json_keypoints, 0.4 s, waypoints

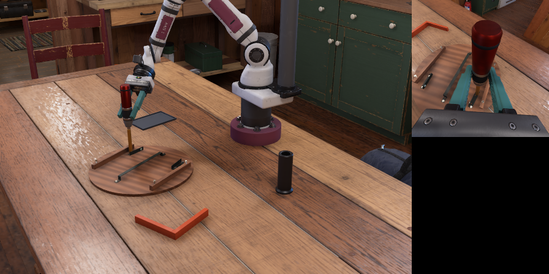R 423 -77 904, 64 55 -54, 65 -76 -1, 30. Camera 964 1347 1509, -45 -79 -41, -86 50 -2
{"arm": {"points": [346.5, -142.7, 969.1, 406.7, -57.6, 904.6, 439.4, -96.0, 904.2]}}

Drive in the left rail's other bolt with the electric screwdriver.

{"arm": {"points": [346.8, -142.0, 966.1, 416.7, -68.5, 901.2, 429.8, -83.8, 901.1]}}
